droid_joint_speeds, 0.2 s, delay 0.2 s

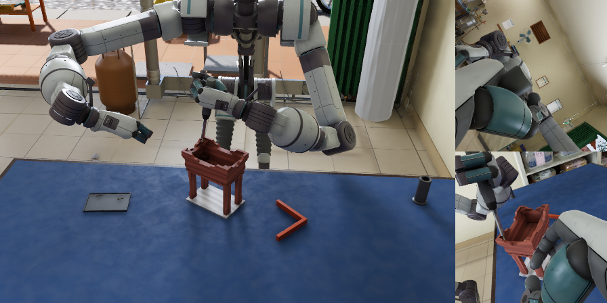R joints 99 65 -75 91 136 -85 -25, 603 -309 1021, -66 28 -70, 44 90 -6, 2, tips 24 42 133, 27 75 135, 9 54 93. L joints 59 21 -37 115 124 -53 33, 487 -139 1168, -80 -57 20, -60 79 -13, 0, tips 48 -80 125, 30 -52 80, 8 -50 81. Torso joints 440. Base. Camera 1868 71 1803, -83 -7 -55, -8 100 0

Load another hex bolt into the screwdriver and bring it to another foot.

[0.00, 0.00, 0.00, 0.00, 0.00, 0.00, 0.00, 0.98, 0.000, 0.000, 0.000, 0.000, 0.000, 0.000, 0.000, 0.000, 0.000, 0.05, 0.02, -0.06, 0.03, -0.10, 0.02, 0.06, 1.00, 0.000, 0.000, 0.000, 0.000, 0.000, 0.000, 0.000, 0.000, 0.000, 0.000, 0.000, 0.000, 0.00]
